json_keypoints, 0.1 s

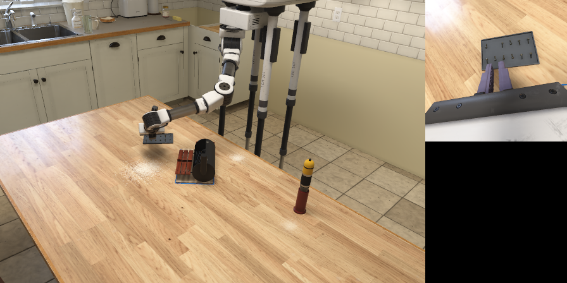R 766 22 67, -38 -62 -69, -85 52 0, 11. Base. Camera 1571 1298 891, -60 -63 -50, -74 67 4
{"arm": {"points": [811.4, 96.4, 149.1, 779.0, 13.9, 66.7, 752.3, 30.2, 66.8]}, "base": [0.0, 0.0, 0.000]}

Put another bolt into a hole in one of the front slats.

{"arm": {"points": [817.6, 82.2, 123.2, 776.1, -2.6, 47.6, 750.7, 15.4, 47.7]}}
